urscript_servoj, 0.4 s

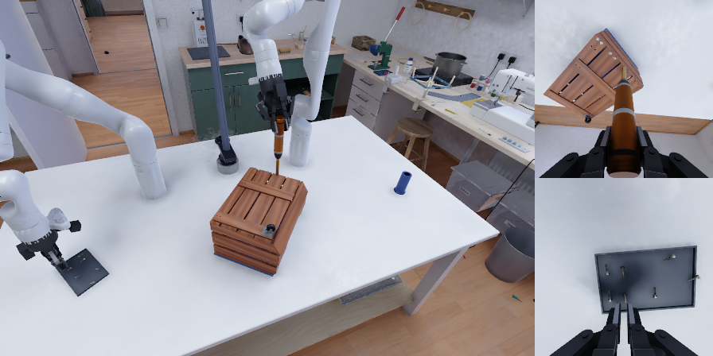R joints -71 42 -38 113 41 39 122, 346 -613 50, 0 0 -100, 90 44 0, 8. L joints 51 -7 -15 109 28 71 98, 298 114 367, 49 6 -87, -13 99 0, 31. Camera 1016 -216 807, -71 29 -64, 36 93 3
servoj([-1.2380, 0.7369, -0.6684, 1.9762, 0.7218, 0.6820, 2.1333]) # right
rq_move(231) # right
servoj([0.8912, -0.1305, -0.2690, 1.9088, 0.4816, 1.2449, 1.7159]) # left
rq_move(164) # left

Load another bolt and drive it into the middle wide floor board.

servoj([-1.2190, 0.7503, -0.6432, 1.9807, 0.7339, 0.6573, 2.0965]) # right
rq_move(228) # right
servoj([0.8894, -0.1282, -0.2672, 1.9248, 0.4818, 1.2281, 1.7094]) # left
rq_move(252) # left
